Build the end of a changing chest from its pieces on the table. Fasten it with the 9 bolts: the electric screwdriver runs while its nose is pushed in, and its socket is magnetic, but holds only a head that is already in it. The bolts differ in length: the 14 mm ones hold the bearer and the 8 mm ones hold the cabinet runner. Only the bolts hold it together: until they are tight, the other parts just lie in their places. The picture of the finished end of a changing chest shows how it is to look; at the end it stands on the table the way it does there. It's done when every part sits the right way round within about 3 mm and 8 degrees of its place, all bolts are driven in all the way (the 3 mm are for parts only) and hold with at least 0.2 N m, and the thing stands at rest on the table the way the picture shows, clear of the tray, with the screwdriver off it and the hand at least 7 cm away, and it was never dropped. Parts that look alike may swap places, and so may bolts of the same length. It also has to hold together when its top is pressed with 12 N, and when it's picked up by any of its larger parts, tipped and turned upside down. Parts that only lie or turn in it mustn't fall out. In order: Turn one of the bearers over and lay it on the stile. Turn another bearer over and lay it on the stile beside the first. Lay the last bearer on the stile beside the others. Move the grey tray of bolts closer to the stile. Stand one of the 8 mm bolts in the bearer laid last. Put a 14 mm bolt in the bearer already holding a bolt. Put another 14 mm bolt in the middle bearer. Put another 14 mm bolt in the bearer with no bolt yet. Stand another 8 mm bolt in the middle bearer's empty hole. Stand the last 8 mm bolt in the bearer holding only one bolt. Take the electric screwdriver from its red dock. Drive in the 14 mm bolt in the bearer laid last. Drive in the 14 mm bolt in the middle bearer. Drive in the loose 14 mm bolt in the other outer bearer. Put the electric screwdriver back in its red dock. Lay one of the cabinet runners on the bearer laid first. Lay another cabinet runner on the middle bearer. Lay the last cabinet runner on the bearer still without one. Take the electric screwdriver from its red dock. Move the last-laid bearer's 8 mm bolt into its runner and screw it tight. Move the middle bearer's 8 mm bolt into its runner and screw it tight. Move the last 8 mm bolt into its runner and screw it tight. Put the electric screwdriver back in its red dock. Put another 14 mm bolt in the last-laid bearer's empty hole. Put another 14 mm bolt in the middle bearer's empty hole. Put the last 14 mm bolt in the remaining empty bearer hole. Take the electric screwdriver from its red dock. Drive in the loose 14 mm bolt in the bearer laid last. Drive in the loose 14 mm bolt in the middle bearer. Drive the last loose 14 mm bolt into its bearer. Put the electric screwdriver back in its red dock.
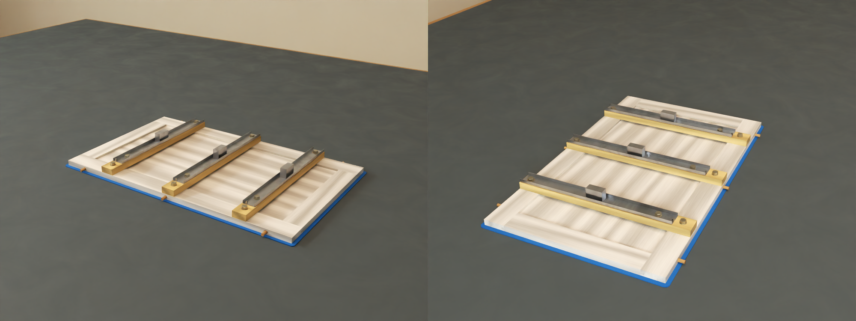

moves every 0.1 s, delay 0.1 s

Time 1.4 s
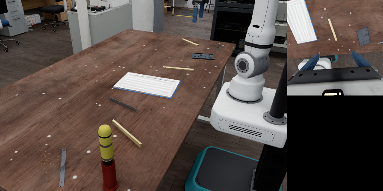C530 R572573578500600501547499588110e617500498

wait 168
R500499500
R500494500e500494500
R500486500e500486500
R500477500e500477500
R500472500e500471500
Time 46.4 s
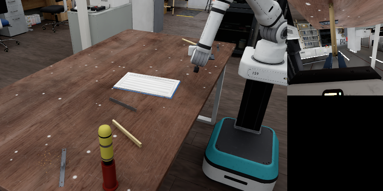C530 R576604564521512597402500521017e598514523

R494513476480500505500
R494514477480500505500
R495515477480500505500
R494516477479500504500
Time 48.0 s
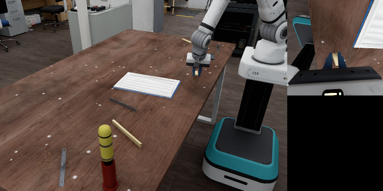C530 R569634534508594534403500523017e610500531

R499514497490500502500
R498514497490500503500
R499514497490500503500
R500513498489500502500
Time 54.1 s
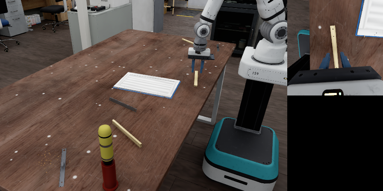C530 R573638552500600501403500523034e613495553

R500519500
R500518500499500501500
R501514500
R500510500
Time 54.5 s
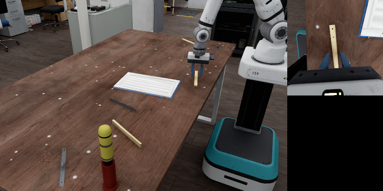C530 R573645552500600500403500522034e607499553

hold
R500502500
hold
hold
hold
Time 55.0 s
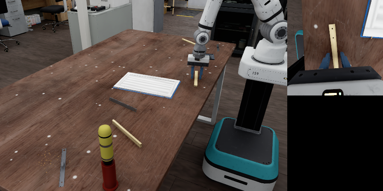C530 R573647552499600500403499523034e604501553

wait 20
R500500500500500500466
hold
hold
hold
hold
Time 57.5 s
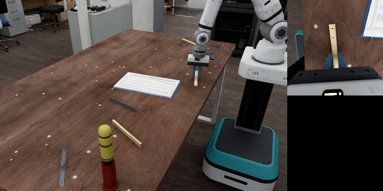C530 R573647552499600500403499523016e604501553

hold
R499497499500503500500
R496491497500508500500
R492487495500516500500
R488488494501524500500
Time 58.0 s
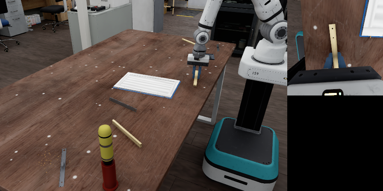C530 R573646552499600500404499527016e605500553

R485490493500529500500
R482492492500531500500
R481493491500531500500
R483495491500531500500
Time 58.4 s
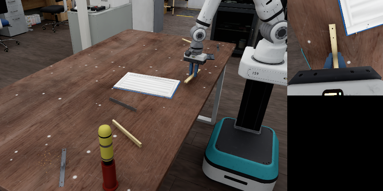C530 R567642549499600500421499561016e607499551

R484496491500532500500
R485497492500532500500
R485497492500531500500
R484498492500531500500
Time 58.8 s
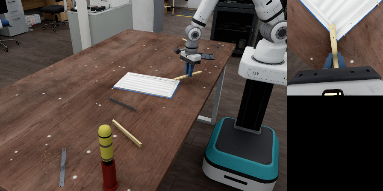C530 R560640545500600500455499589016e606500549

R484498492500532500500
R483499492500532500500
R484499492500531501500
R485499492500531501500
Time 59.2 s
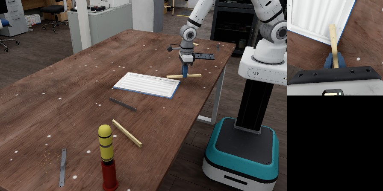C530 R553639542500600500498500600016e603502547

R485499492500531500500
R485499492500531500500
R484499492500532500500
R484499492500532500500
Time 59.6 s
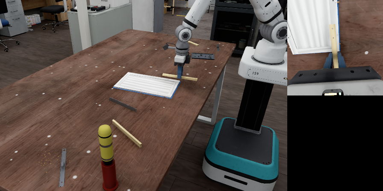C530 R547639539500600500541500591016e601505546

R484500492500531500500
R484501492500531500500
R484501492500531501500
R484501492500532501500
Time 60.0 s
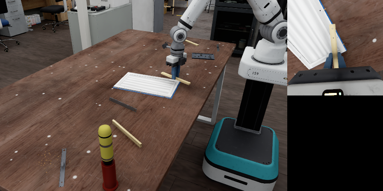C530 R540639535501600500576500565016e598508544

R484501492500532500500
R484502492500531500500
R484504492500531500500
R485503492500531501500
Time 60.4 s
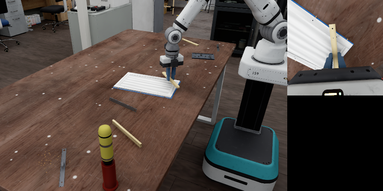C530 R533639532500600500597500525016e594511542

R486504492500531501500
R486504493500531500500
R487507495500527500500
R490508497500519500500
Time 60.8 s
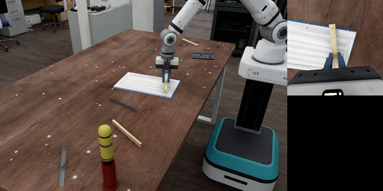C530 R528641529500600500598500481016e591515541

R494507498500511500500
hold
hold
hold
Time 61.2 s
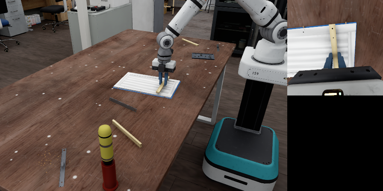C530 R524644528500600499593499463016e589519540

hold
R500500500
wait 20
R501501499
R501502499
R501502499
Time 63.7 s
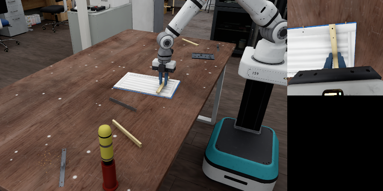C530 R525644528500600499593499463016e589519540

R500501499
R500501499
R500501500
hold
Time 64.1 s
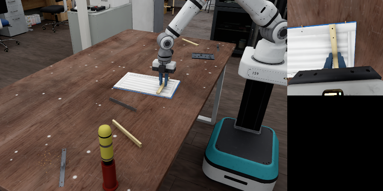C530 R525645528500600499593499463016e588519539

hold
R500501500
R500502500
R500503499
R500503499
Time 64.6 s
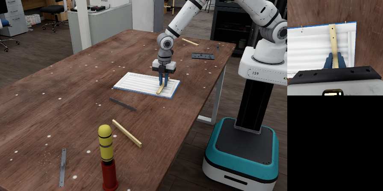C530 R525645528501600500593499463016e588519539

hold
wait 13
R500501500
R500500500500500500518
hold
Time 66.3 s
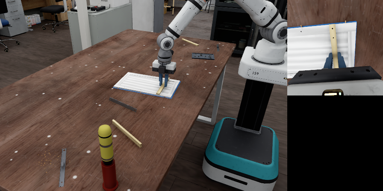C530 R525645528500600500593499463016e588520539

hold
hold
hold
hold
R500497500
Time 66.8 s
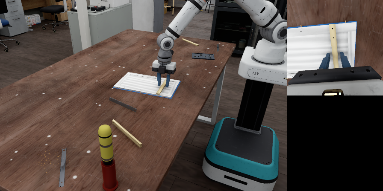C530 R525646528500600500593499463034e588520539

R501488500
R501478500
R501468499
R501467499
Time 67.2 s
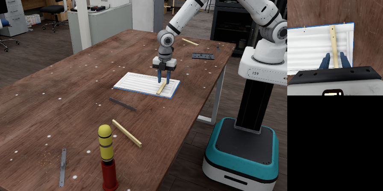C530 R525640528500600500593500463034e590517540

R501472501
R501482502
hold
hold
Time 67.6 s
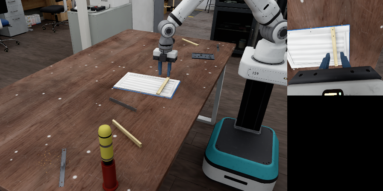C530 R526630528500600500593500463034e595511541

R499500500
hold
hold
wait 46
R501498503
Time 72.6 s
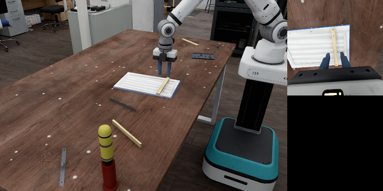C530 R525630528500600500593499463034e595511541

R504493509500498500500
R509488519500496500500
R517487533500494500500
R522488543500492500500
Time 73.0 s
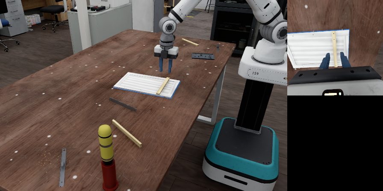C530 R528627533500600500594500466034e597508543

R524490548500491500500
R524492549500491500500
R525493550500491500500
R524494550500492499500
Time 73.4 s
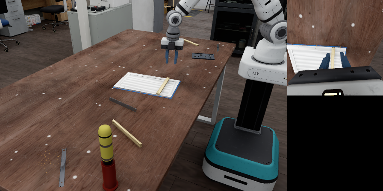C530 R537623552500600499598500478034e605501552

R522496550500492499500
R521499549500492499500
R522500548501493500500
R524499548501493500500
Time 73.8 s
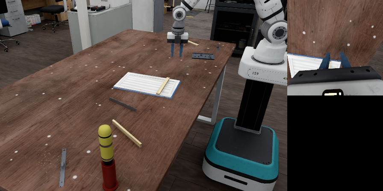C530 R547622573500600499599499490034e611497562

R525498549500494500500
R526498550500494500500
R525498551500494500500
R526499550501494499500
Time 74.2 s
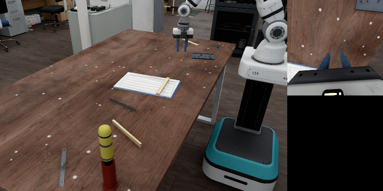C530 R557621593500600499600500499034e616495571

R527501549501494499500
R526501548501494500500
R523501549500494500500
R521501551500494500500
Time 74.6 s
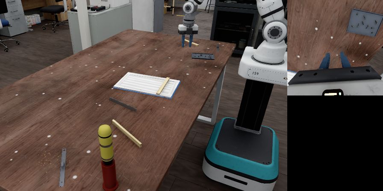C530 R567621613500600500600500507034e621494580

R521503551500494499500
R523503551501494499500
R523503551501494500500
R523503551501493500500
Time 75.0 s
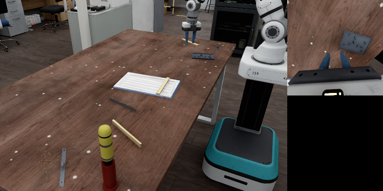C530 R576622634501600500599500516034e624496590

R524502553500493500500
R525504553500492500500
R525504551500492500500
R525505548501492500500
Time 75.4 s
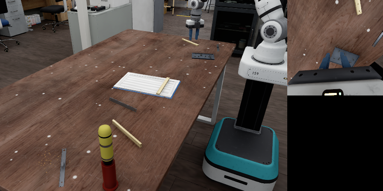C530 R586624655500600499596500527034e628500601

R524505548501491500500
R523506548501490500500
R524510548500490499500
R523513545501491499500
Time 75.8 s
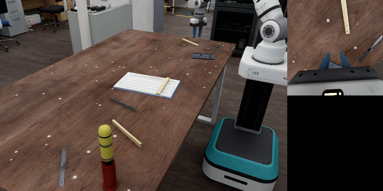C530 R596626675500600500592500539034e632506613

R521515540501492500500
R516513531501493500500
R510512520500495500500
R504510510
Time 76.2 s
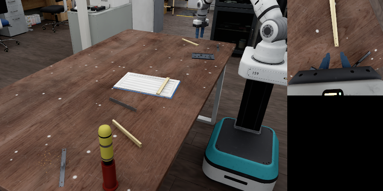C530 R604631690500600500587499549034e635514623

R501506504
hold
hold
hold
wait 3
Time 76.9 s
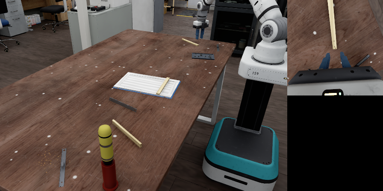C530 R605634692500600500587500550034e635517626

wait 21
R500502500
R500508500
R499516501
R498523501
R497525501
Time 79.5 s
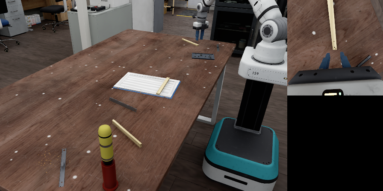C530 R604637692501600500587500550034e634519627

R499521500
R500515500
R501510500
R501508501
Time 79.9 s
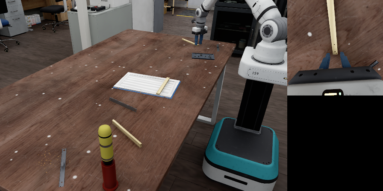C530 R604645692501600500587499550034e632524630

hold
hold
hold
hold
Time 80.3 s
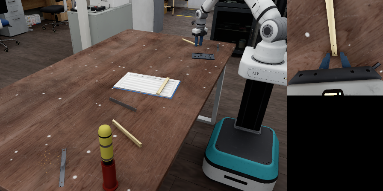C530 R604648692500600500587499550034e632525631

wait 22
R500500500500500500497
R500500500500500500496
R500500499500500500509
R500500499500500500497
hold
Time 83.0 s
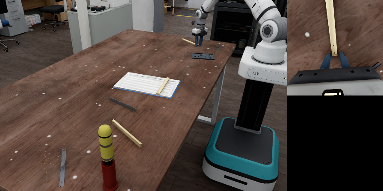C530 R604648692501600500587500550030e632525631

hold
hold
R500500500500500500497
hold
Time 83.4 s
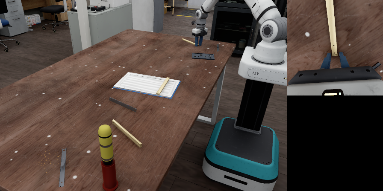C530 R604648692501600500587500550025e632525631

R500499500500500500497
hold
R500499500501500500497
hold
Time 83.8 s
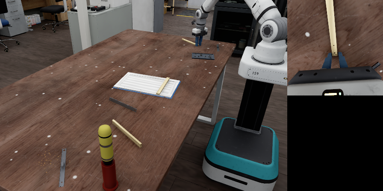C530 R604647692500600500587499550019e632525631

R500500500500500500497
hold
R500500500500500500497
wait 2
R500500500500500500496
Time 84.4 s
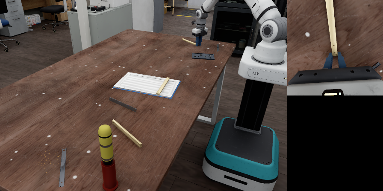C530 R604647692500600501587499550016e632525631

R500494499497499498509
R500484498493497495500
R501476498489495493500
R502471498487494491500
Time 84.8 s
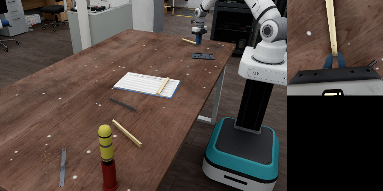C530 R604643692505600495585499552016e632525631

R501471498486492490500
R500471498486490490500
R500474497487488490500
R501476498489487490500
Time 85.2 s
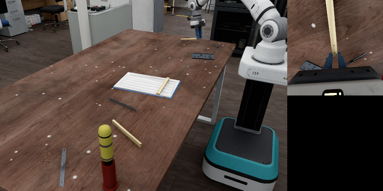C530 R605632691519595477578499563017e629529632

R501478499490486490500
R501479500491486489500
R501480500491486489500
R501481501492485489500
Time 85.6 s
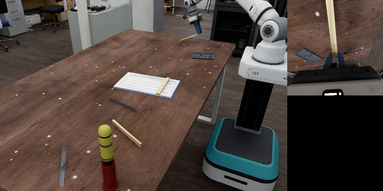C530 R605623691538588470564498577017e625534633

R501482501493484489500
R501483500494484489500
R501485499494484489500
R501485500495484489500
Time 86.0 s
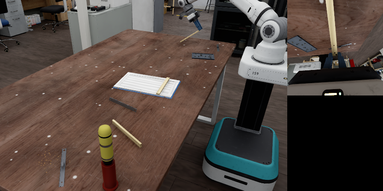C530 R606616691557578473545498589017e619539633

R501486500496484488500
R500487500497484488500
R501488499497484488500
R500488500497484488500
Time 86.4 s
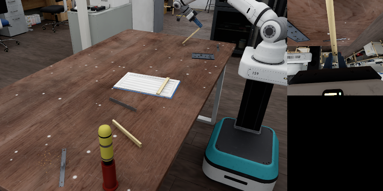C530 R606610691574565484523498597017e614541630

R500489499498484488500
R499489500500484487500
R500490499500484487500
R500491499500484487500
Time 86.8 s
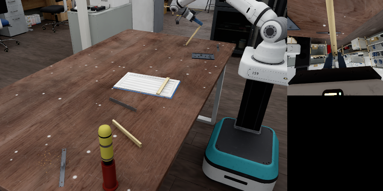C530 R606606691586551501500498600017e610538626

R500491499500485487500
R500492499502485487500
R500493498503485487500
R500493498503485487500
